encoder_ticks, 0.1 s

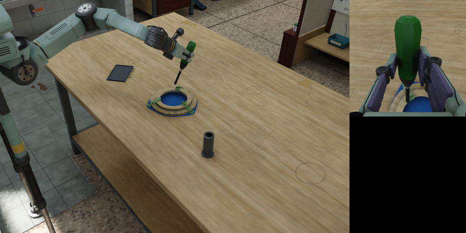R joints -11 109 91 91 124 90 -84, 855 -283 188, 77 15 -62, 11 -99 -10, 33. Torso joints 564. Base. Camera -44 -1311 927, 49 61 -62, 78 -63 0
1926,3283,3085,3083,3454,3071,1092,33,564,0,0,2048

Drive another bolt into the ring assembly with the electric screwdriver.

1914,3258,3031,3043,3370,3075,1101,20,564,0,0,2048
